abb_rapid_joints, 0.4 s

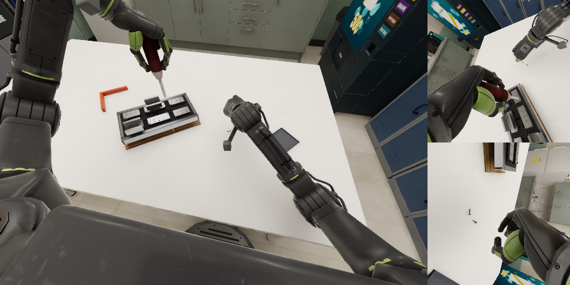R joints 39 4 -49 99 -2 -81 -23, 554 1 86, 57 -44 -69, 54 84 -9, 4, tips 18 33 106, 18 60 108, 7 44 74, -10 40 66, -21 39 59. L joints 70 49 -29 99 86 -101 -10, 479 260 304, 1 4 -100, -64 77 3, 26, tips 16 -23 124, 25 -64 126, 6 -65 125, -10 -43 57, -22 -42 51. Torso joints 356. Base. Head 12 56. Camera 93 17 553, 55 11 -83, 21 -98 0
T_ROB_R: MoveAbsJ [38.6,3.9,-48.6,98.7,-1.6,-80.6,-23.3], vmax, fine, tool0;
T_ROB_R: g_MoveTo 3.8;
T_ROB_R: Set_thumb [17.6,33.2,106.1];
T_ROB_R: Set_index [18.4,60.4,107.8];
T_ROB_R: Set_middle [6.6,43.5,73.8];
T_ROB_R: Set_ring [-9.7,40.5,65.9];
T_ROB_R: Set_little [-21.1,39.2,59.3];
T_ROB_L: MoveAbsJ [69.8,49.2,-29.2,99.4,85.9,-100.9,-9.7], vmax, fine, tool0;
T_ROB_L: g_MoveTo 26.5;
T_ROB_L: Set_thumb [15.8,-22.7,123.8];
T_ROB_L: Set_index [24.7,-63.7,125.6];
T_ROB_L: Set_middle [6.3,-64.7,125.0];
T_ROB_L: Set_ring [-10.3,-42.8,56.6];
T_ROB_L: Set_little [-21.8,-41.6,50.8];
Set_torso [356.4];
Set_base [0.0,0.0,0.0];
Set_head [11.8,55.6];

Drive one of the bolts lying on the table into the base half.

T_ROB_R: MoveAbsJ [44.5,6.5,-39.0,81.1,34.0,-72.6,-16.6], vmax, fine, tool0;
T_ROB_R: g_MoveTo 4.0;
T_ROB_R: Set_thumb [17.6,33.0,106.2];
T_ROB_R: Set_index [18.3,59.9,107.7];
T_ROB_R: Set_middle [6.6,43.5,73.4];
T_ROB_R: Set_ring [-9.7,40.7,66.3];
T_ROB_R: Set_little [-20.7,39.1,58.9];
T_ROB_L: MoveAbsJ [69.9,49.2,-29.2,99.4,86.0,-101.0,-9.6], vmax, fine, tool0;
T_ROB_L: g_MoveTo 12.0;
T_ROB_L: Set_thumb [16.9,-37.3,120.8];
T_ROB_L: Set_index [22.5,-55.6,122.8];
T_ROB_L: Set_middle [6.2,-58.7,122.7];
T_ROB_L: Set_ring [-10.2,-42.9,55.2];
T_ROB_L: Set_little [-21.2,-41.1,51.4];
Set_base [0.0,-0.1,0.0];
